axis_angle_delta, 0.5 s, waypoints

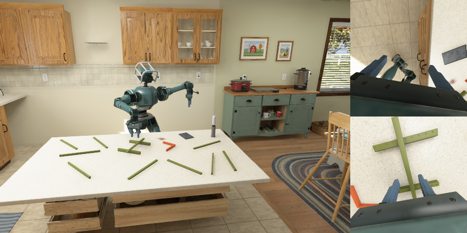R 570 -454 873, 0 -1 -100, -85 -53 1, 50. L 428 309 1009, -1 0 -100, 66 -75 0, 110. Base. Camera 2139 -1286 1568, -74 60 -29, 63 78 0

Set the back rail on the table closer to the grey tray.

right position: 0.1 0.2 -7.5; rotation: -0.18 -0.76 0.62 0.1
left position: 0.0 0.0 0.0
base: 0.0 0.0 0.0
